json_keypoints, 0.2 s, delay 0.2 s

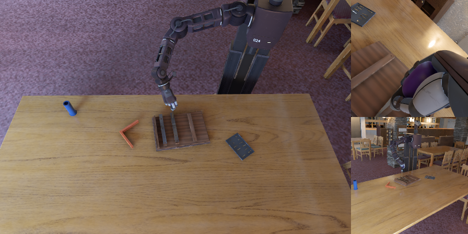R 468 -407 173, -10 15 -98, 82 57 1, 19, tips 17 24 104, 20 53 104, 5 57 104, -8 36 47, -18 35 43. Base. Camera 1159 -260 1180, -52 -10 -85, -22 98 2
{"arm": {"points": [479.3, -425.2, 291.3, 451.9, -418.2, 173.1, 483.9, -396.0, 173.4], "thumb": [16.9, 23.7, 103.8], "index": [20.1, 53.4, 104.5], "middle": [4.7, 57.1, 103.8], "ring": [-8.2, 36.0, 47.0], "little": [-17.9, 34.8, 42.9]}, "base": [0.0, 0.0, 0.000]}

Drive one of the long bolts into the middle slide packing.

{"arm": {"points": [477.2, -423.6, 278.9, 454.9, -413.5, 160.8, 474.8, -399.7, 160.7], "thumb": [16.2, 51.0, 92.3], "index": [18.0, 41.9, 101.0], "middle": [4.7, 43.5, 99.6], "ring": [-8.2, 36.1, 46.8], "little": [-17.6, 34.8, 43.0]}}
